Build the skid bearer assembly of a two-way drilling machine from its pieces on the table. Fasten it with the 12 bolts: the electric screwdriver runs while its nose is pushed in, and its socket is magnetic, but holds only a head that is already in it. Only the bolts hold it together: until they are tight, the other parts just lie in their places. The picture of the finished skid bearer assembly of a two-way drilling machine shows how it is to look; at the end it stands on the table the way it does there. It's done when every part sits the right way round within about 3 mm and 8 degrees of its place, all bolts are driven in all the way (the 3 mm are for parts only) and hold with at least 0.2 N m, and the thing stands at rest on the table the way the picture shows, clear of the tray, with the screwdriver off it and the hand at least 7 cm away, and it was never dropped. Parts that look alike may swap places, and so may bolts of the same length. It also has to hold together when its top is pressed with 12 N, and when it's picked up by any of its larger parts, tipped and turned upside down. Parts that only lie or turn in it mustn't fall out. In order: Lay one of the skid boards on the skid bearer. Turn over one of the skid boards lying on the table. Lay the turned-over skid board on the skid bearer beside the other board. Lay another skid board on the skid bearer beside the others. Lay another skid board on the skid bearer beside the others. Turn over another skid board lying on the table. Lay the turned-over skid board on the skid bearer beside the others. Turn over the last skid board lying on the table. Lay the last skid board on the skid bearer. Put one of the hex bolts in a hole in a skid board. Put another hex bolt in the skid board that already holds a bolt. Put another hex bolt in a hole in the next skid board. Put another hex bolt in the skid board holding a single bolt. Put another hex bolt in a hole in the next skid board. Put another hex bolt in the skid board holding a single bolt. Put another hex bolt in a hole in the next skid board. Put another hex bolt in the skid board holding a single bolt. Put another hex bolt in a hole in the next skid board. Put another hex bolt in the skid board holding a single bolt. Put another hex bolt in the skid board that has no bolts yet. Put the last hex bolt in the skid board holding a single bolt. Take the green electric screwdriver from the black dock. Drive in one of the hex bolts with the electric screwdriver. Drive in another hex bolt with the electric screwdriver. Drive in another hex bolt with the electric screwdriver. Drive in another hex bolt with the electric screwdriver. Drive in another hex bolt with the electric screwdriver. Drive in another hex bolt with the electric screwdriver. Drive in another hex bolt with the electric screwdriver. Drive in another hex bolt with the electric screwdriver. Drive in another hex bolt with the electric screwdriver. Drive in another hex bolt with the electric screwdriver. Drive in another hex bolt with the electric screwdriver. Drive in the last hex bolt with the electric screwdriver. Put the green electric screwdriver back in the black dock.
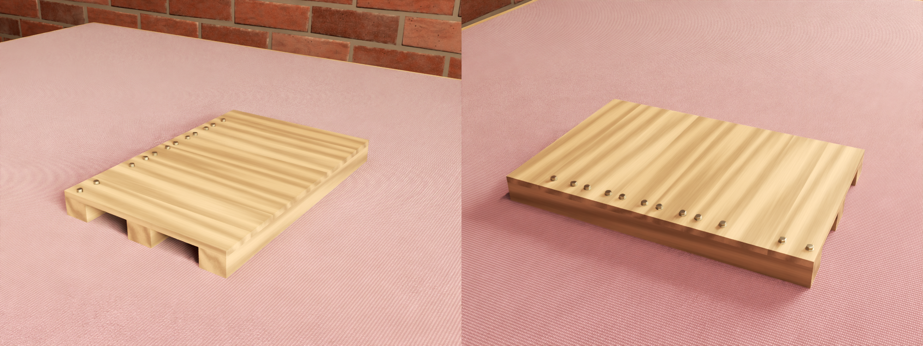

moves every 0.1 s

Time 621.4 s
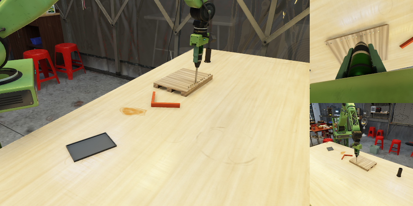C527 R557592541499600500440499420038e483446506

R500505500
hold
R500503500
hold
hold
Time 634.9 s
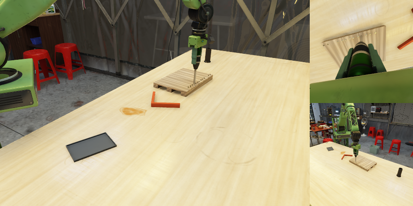C527 R554594538499600500440500420038e483445505

hold
hold
hold
hold
hold
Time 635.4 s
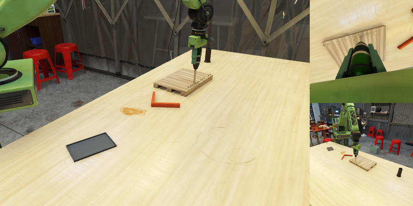C527 R554594538499600500440500420038e483445505

R500503499
hold
hold
R500503500
hold
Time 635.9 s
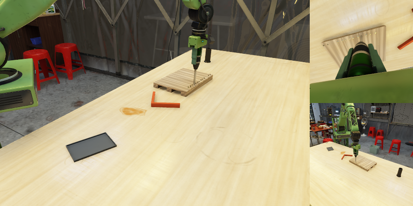C527 R554594538499600500440500420038e483445504

hold
hold
hold
hold
hold
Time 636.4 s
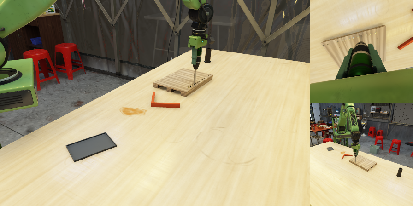C527 R554594538499600500440500420038e483445504

hold
hold
hold
hold
R500503500
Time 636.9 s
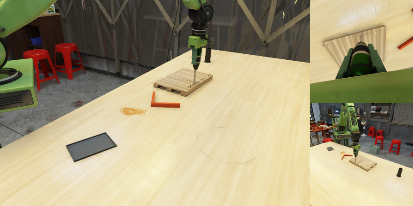C527 R554594538499600500440500420038e483445505

hold
hold
hold
hold
hold
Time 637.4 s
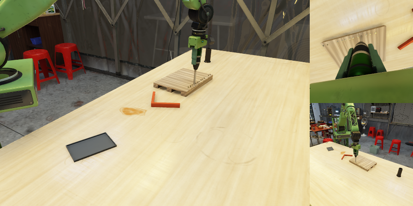C527 R554594538499600500440500420038e483445505

hold
R500503500
hold
hold
hold
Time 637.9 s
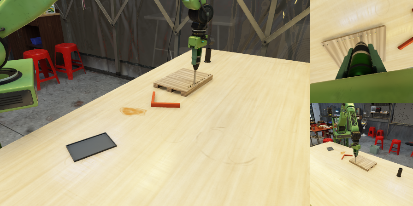C527 R554594538499600500440499420038e483445505

hold
hold
hold
R500503499
hold
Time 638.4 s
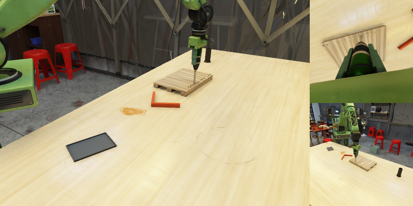C527 R554594538499600500440500420038e483445505

R500502500
R500502500
hold
hold
R500503500
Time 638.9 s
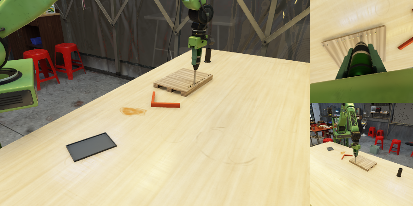C527 R554594538499600500440500420038e483445505

hold
R500503500
hold
R500503499
R500504499
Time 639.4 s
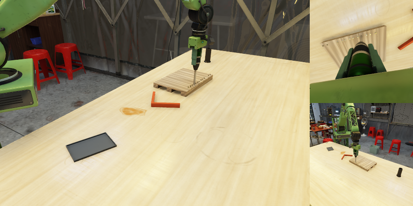C527 R554595538499600500440500420038e484445505

hold
R500503500
R500503500
hold
R500504500
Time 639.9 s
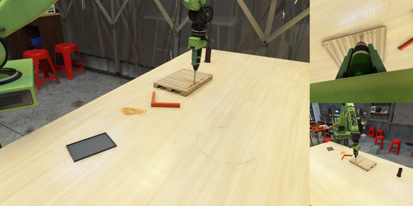C527 R554595538499600501441500420038e484445505

hold
hold
hold
hold
hold
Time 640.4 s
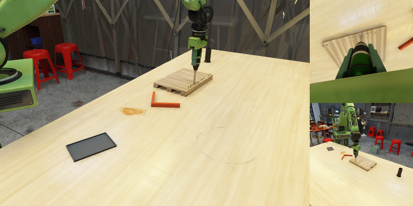C527 R554595538499600500440500420038e484446505

hold
hold
hold
hold
hold
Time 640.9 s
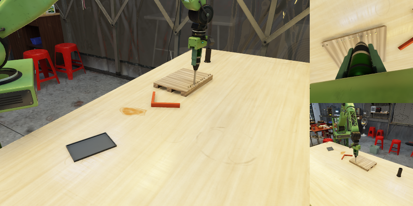C527 R554595538499600500440500420038e484446505

hold
hold
hold
hold
hold
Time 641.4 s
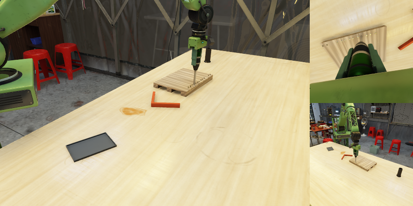C527 R554595538499600500440500420038e484446505

hold
hold
hold
hold
hold
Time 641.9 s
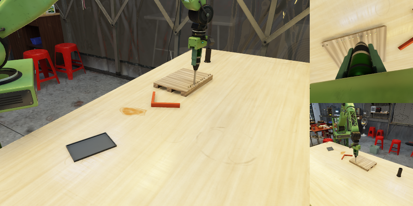C527 R554595538499600500440500420038e484446505

hold
hold
hold
hold
hold
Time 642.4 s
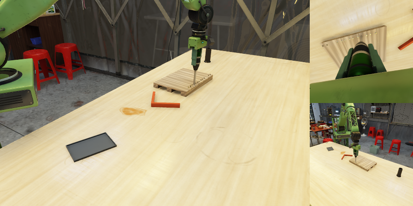C527 R554595538499600500440500420038e484446505

hold
hold
hold
hold
hold
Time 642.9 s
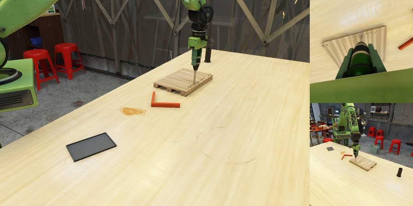C527 R554595538499600500440500420038e484446505

hold
hold
hold
hold
hold
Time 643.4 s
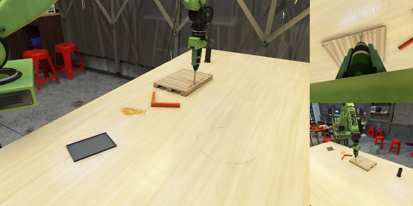C527 R554595538499600500440500420038e484446505

hold
hold
hold
R500491500
R499469501
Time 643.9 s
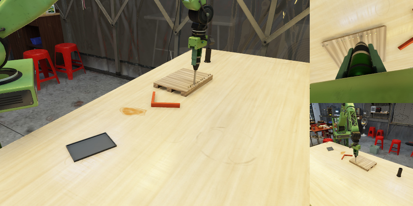C527 R554594538499600500440499420038e483445505

R496465496
R490483487
R491508484
R494516490
R498511496
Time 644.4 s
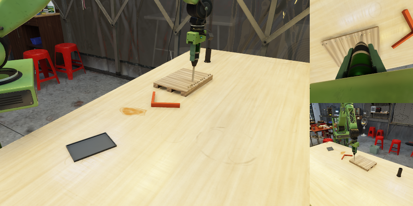C527 R551589533499600500440500420038e480439501

hold
R500500499
hold
hold
hold
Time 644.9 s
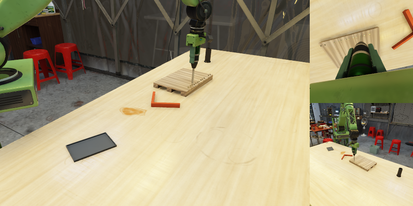C527 R551591533499600500440499420038e481440501

hold
hold
hold
hold
hold
